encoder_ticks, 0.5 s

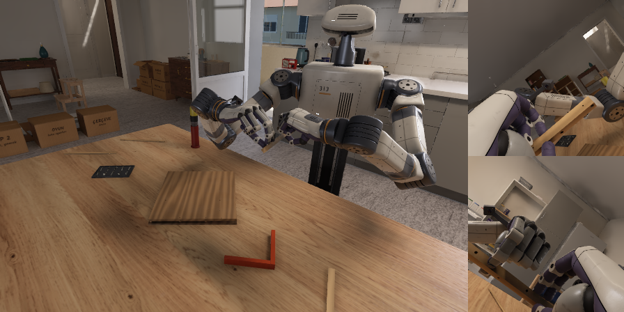R joints 48 32 -17 93 103 -66 -39, 596 -115 299, 21 69 -69, 24 65 72, 10, tips 15 33 124, 24 58 125, 6 58 125, -10 40 66, -22 39 60. L joints 60 8 -35 77 113 -78 -52, 521 -92 289, -23 -67 -71, 18 68 -71, 0, tips 19 -36 106, 18 -58 107, 6 -45 63, -10 -43 56, -22 -41 51. Torso joints 604. Base. Camera 1224 88 564, -82 -38 -43, -43 90 1
2597,2410,1854,3105,3225,1296,1601,10,15,33,124,24,58,125,6,58,125,-10,40,66,-22,39,60,2736,2144,1654,2920,3335,1162,1462,0,19,-36,106,18,-58,107,6,-45,63,-10,-43,56,-22,-41,51,604,0,0,2048

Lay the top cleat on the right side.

2596,2410,1854,3105,3225,1296,1601,0,15,41,124,24,53,125,6,51,125,-10,40,66,-21,39,60,2736,2144,1654,2919,3335,1162,1462,0,20,-46,101,20,-48,101,6,-45,63,-10,-43,56,-21,-41,51,604,0,0,2048
